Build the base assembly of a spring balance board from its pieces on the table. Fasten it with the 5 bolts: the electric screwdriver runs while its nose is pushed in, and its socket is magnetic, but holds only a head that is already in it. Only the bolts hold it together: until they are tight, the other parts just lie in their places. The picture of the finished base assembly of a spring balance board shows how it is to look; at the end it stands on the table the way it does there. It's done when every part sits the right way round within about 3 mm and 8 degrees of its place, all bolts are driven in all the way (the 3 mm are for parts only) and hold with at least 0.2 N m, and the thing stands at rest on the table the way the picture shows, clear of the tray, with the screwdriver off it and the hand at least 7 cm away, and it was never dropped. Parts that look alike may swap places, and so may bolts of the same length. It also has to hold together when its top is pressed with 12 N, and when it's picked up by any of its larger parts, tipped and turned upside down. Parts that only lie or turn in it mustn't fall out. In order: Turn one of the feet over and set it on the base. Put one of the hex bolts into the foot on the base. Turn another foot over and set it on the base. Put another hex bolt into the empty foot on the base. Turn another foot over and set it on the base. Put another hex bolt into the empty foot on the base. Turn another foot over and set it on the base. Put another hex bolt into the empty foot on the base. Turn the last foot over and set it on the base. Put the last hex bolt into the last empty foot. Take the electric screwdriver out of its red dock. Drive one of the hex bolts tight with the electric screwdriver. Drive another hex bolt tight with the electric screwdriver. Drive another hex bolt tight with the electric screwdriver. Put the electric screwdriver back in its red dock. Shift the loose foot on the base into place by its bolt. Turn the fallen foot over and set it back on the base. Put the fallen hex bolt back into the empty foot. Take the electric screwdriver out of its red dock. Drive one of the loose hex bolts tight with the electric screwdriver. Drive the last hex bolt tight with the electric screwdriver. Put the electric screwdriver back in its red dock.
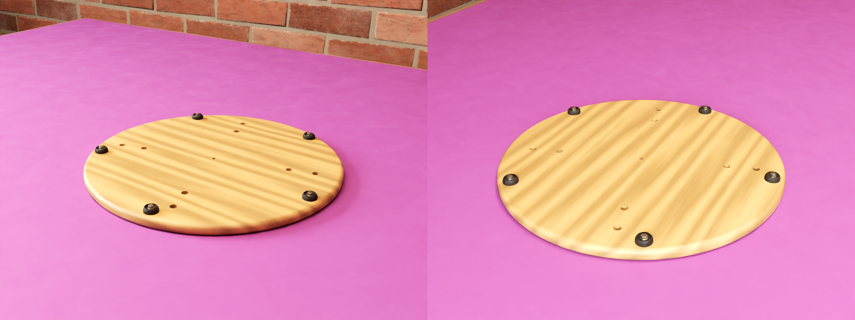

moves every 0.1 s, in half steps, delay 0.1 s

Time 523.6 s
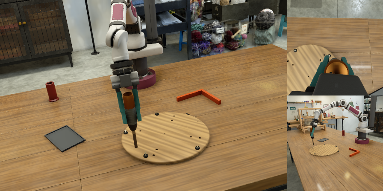C527 R480623454510593464402503480032

R504508495
R504508495
R503508497
R503508497
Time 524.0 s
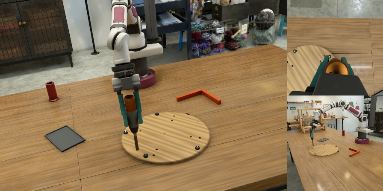C527 R480625453510593464402503480032

R506508496
R506508496
R503508497
R501508498
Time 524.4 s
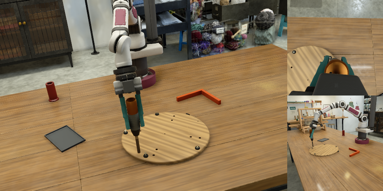C527 R481627452510593464402503480032

R501506498
R500506500
hold
R499502502
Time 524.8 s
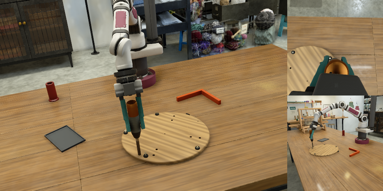C527 R482629452510593464402503480032

R499502502
R500504500
R500504500
R502506501
R500498500
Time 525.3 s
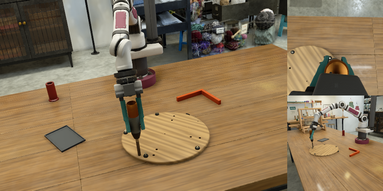C527 R482629452510593464402503480032

hold
hold
hold
hold
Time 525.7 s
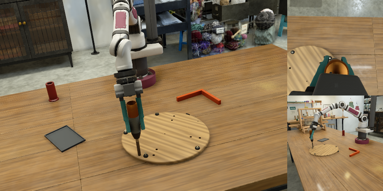C527 R482629452510593464402503480032

hold
hold
hold
hold
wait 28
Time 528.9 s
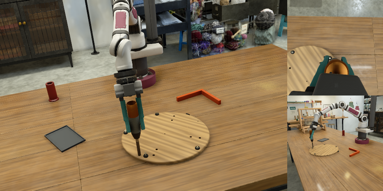C527 R482629452510593464402503480032

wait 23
R502496501498498499500
R503492499496498499500
R501486498
R501482498
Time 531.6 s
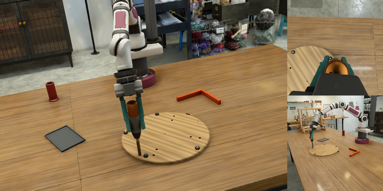C527 R482628452511592462402503479032

R504480500
R507482498
R512486496
R515490495
